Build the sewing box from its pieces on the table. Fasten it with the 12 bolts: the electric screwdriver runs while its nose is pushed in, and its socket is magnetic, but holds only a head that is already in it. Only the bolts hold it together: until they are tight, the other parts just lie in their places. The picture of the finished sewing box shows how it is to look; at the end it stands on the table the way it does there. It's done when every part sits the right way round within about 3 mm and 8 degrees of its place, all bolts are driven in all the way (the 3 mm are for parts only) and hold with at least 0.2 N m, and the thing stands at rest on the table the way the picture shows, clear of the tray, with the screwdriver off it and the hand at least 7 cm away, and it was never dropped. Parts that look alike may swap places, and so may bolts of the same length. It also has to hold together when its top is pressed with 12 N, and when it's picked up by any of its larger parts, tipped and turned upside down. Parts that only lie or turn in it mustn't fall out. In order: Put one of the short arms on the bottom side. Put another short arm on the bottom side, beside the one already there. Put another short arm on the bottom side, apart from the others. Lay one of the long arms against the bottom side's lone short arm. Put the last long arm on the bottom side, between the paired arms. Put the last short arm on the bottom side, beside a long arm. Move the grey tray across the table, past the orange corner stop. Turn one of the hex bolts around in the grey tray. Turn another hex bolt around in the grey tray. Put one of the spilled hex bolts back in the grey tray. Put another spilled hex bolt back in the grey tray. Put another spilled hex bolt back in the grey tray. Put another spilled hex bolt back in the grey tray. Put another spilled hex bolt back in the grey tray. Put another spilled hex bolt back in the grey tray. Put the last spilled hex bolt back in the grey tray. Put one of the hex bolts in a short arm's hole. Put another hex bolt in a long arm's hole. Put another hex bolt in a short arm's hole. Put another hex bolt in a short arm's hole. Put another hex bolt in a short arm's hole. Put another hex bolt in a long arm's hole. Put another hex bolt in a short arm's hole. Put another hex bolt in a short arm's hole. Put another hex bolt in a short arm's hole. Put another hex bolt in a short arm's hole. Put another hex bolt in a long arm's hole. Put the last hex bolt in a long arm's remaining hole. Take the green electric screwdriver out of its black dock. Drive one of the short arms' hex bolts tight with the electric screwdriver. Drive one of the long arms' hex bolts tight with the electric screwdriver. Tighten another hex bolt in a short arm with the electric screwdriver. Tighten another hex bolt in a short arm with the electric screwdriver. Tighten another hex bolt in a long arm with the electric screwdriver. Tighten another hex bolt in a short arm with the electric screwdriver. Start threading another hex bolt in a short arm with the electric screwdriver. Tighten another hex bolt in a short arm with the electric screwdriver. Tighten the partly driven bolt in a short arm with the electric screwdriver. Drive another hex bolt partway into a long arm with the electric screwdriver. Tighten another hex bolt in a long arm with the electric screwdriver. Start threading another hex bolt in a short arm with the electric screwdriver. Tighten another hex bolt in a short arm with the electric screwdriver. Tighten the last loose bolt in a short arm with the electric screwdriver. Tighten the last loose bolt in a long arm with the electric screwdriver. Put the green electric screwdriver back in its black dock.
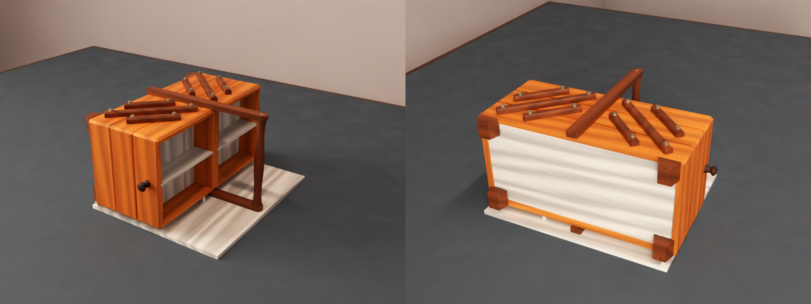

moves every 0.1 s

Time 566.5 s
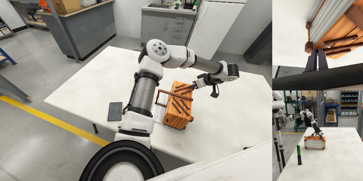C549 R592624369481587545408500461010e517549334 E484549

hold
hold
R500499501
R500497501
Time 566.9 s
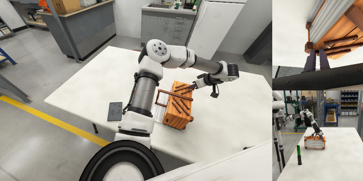C549 R592625369481587545408500461011e517549334 E484549

R500493500500500500504
R500489500e497498501
R497486499e493501502
R490486499e486502504
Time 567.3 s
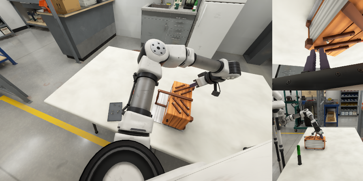C549 R592621369481587545408500461011e515549334 E484549

R482488498498499499504
R472488497497498499497
R464491495494497498500e459503505
R456494494491496496500e449510506
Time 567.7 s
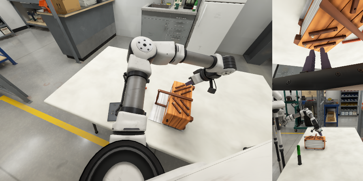C549 R581616368481590540409500459015e503548336 E484549

R451497494488494494507
R449498494487493493500
R449499493486493493500
R448500493485493493500
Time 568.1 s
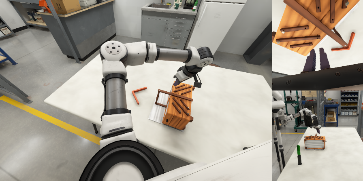C549 R561615365488597523413501451012e479551335 E484549

R448501493486493493500
R448502494486493492500
R448503495486493492500
R448504495487493491500e448513475
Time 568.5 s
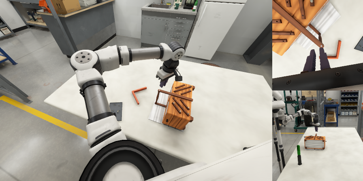C549 R542615363496600505417500444012e456556328 E484549

R448505494488494491500
R449508493488494491500
R450509493487493491500
R450509494488493491500
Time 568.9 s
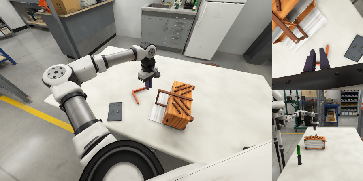C549 R521618360510599488423500436012e437563316 E484549

R450509494489494490500
R451510494489494490500
R451511495489493490500
R451512496489494490500
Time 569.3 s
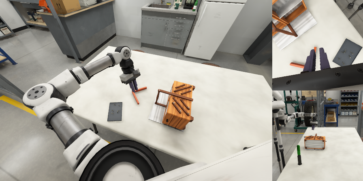C549 R500621357526593474429500429012e424573303 E484549

R450513496490494490500
R451515495490494490500
R453518494490494489500
R455520495491494489500
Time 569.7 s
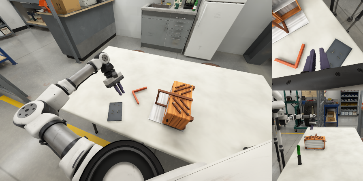C549 R478628355545582464437500423012e417583293 E484549

R456523496491494489500
R458526496491494489500e497515489
R461529495492494490500e498507493
R467529496494495492500
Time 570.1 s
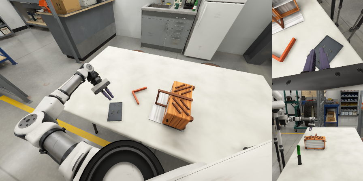C549 R460639353560568459444500417012e416590288 E484549

R474529496496497494500
R482528497497498496500
R488525498498498498500
R494521499499499499500
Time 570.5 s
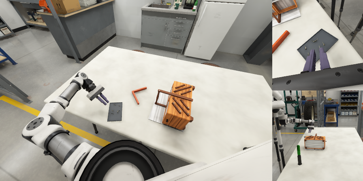C549 R452650352567562458448500415012e417597287 E484549

R497516499
R499511499
R500506500
R500503500
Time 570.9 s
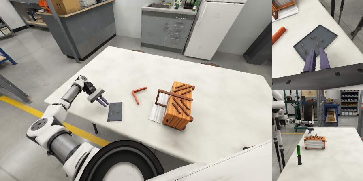C549 R451655351567561458448500415012e418599288 E484549

R500501500
hold
hold
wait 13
R501501499
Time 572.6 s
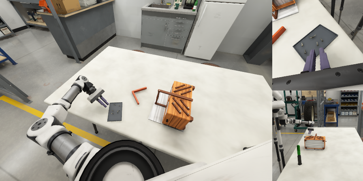C549 R451655351567562458448500415012e418599288 E484549

R504502498
R508505495500499500500
R511506493500498500500
R513507491500498500500
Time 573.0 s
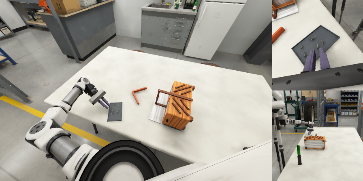C549 R454657349568562460449500414012e417601285 E484549

R514507491500498500500e496503488
R513507492500498499500
R510505495
R507505497500499500500
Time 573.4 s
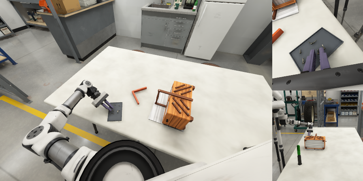C549 R459660347569561461451500413012e416602282 E484549

R504505498
R502505499
R502504500
R501503500
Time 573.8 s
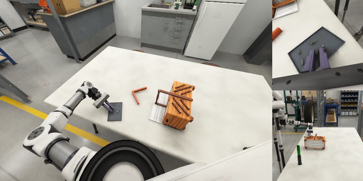C549 R460662346569562461451500413012e416603281 E484549

hold
hold
R500500500500500500495
hold
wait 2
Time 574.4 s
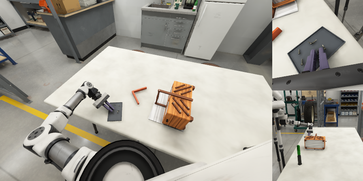C549 R460662346569561461451500413006e416603281 E484549

hold
R500500500500500500497
hold
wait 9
R500498500
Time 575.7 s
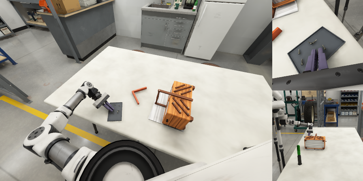C549 R460662346569561461451500413006e416603281 E484549

R500496500
R500491500
R500487499
R501481500500501500500
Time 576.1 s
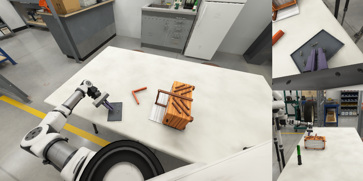C549 R460658346569562461451500413006e416602281 E484549

R503476501501501501500
R508470503502503503500
R513467504503504505500
R521464505504506507500
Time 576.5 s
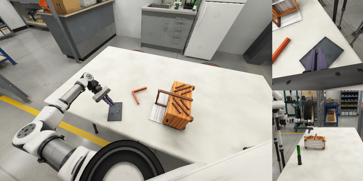C549 R464645347564566461447500415006e414596281 E484549

R528463506505507508500e500470514
R535464507506508509500
R539468508507508509500
R542472509507508509500
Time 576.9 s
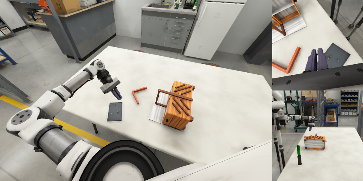C549 R479631350549578461438500422006e415583288 E484549

R544474509507508508500
R546476510507509508500
R547478510508508508500
R547481510508508508500
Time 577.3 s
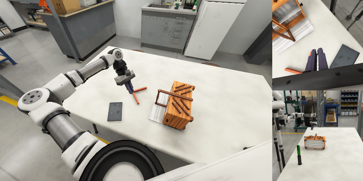C549 R496622354537586464430499429006e422574301 E484549

R547483509508508507500e527475532
R548485509509509507500
R549486509509508507500
R550488509509508507500
